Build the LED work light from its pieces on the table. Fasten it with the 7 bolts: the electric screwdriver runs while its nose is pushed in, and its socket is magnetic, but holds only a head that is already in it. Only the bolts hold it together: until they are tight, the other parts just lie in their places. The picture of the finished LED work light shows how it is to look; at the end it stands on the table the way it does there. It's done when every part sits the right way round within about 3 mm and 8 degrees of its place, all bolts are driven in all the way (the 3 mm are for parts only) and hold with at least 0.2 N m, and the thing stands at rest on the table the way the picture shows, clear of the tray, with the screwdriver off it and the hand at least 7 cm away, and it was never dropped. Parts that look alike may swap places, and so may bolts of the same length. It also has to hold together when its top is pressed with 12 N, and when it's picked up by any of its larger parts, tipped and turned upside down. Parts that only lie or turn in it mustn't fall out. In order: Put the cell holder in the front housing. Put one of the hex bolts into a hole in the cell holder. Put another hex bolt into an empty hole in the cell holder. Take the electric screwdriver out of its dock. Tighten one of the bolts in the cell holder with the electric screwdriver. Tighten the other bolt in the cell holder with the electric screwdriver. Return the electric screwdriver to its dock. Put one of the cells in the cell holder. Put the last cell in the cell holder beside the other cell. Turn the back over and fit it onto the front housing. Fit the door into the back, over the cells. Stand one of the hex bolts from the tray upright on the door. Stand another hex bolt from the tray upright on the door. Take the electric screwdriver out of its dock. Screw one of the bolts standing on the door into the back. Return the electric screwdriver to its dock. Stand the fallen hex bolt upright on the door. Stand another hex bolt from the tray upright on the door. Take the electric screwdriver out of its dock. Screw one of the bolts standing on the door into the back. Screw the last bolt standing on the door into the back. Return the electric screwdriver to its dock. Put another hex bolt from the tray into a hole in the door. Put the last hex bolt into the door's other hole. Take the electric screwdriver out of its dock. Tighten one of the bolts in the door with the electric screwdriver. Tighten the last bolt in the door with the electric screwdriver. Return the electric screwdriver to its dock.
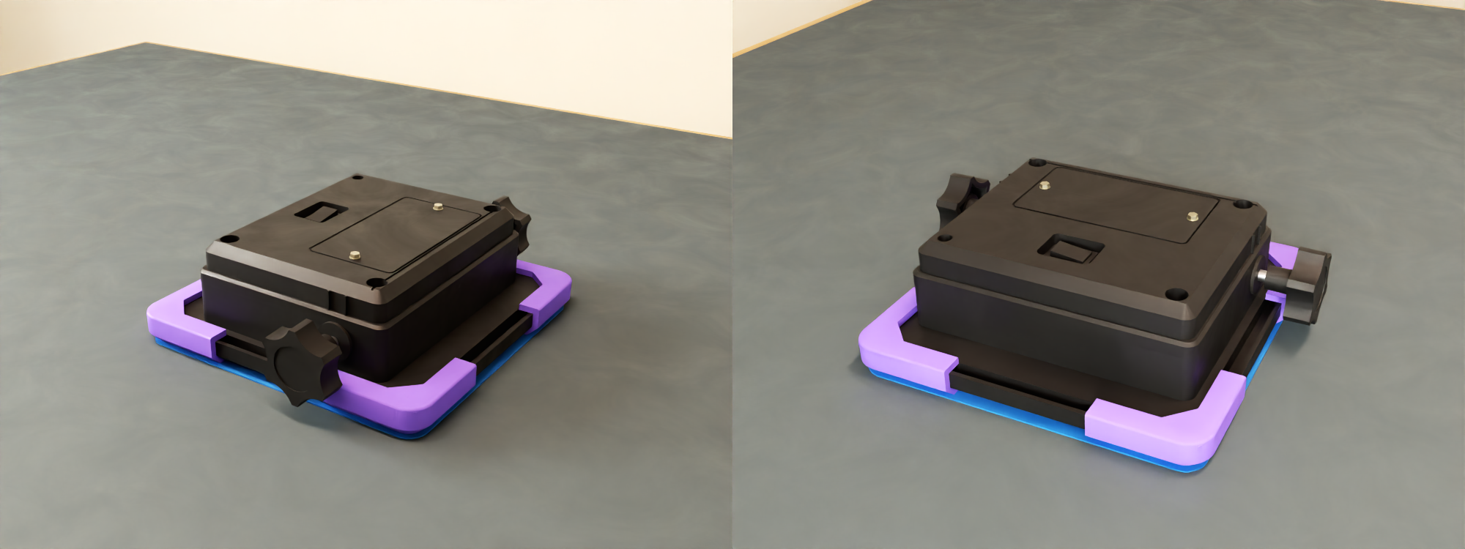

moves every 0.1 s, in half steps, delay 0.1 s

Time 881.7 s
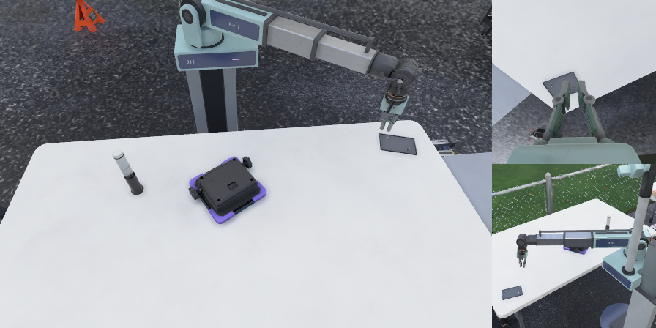C553 R637698443513599499420511559012e611642457

R626560527509536500500
R622566528508536503500
R616574525508534503500
R607584524507532506500
R594592520507530506500
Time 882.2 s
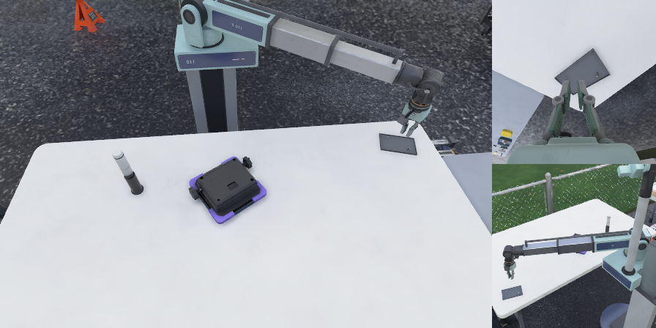C553 R665713449510599502439505579012e636654459

R577596517507524506500
R552592511505516506500
R529576506505510506500
R512548503
hold
